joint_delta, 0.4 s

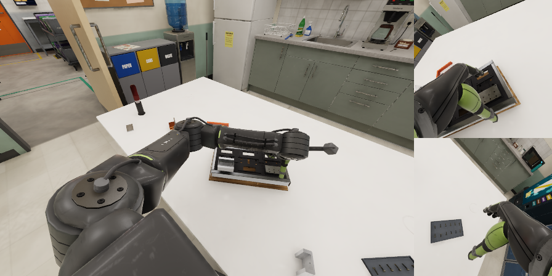R joints 83 73 -64 111 78 -76 28, 484 -328 262, 1 0 -100, 98 18 1, 96, tips 15 -12 123, 21 106 124, 4 106 125, -13 107 122, -28 104 102. L joints 67 30 -72 101 34 -100 98, 545 136 106, 6 -9 -99, -80 -60 1, 96, tips 15 13 123, 23 -102 126, 6 -106 125, -10 -40 66, -21 -39 59. Torso joints 367. Base. Head 45 42. Camera 82 58 583, 52 53 -67, 71 -71 0

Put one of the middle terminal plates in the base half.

Rt500500500m500500500r500500500l500500500 L500504501503501500499500t500498501i500497500m500501500r500500500l500500499 B500500500 E500500
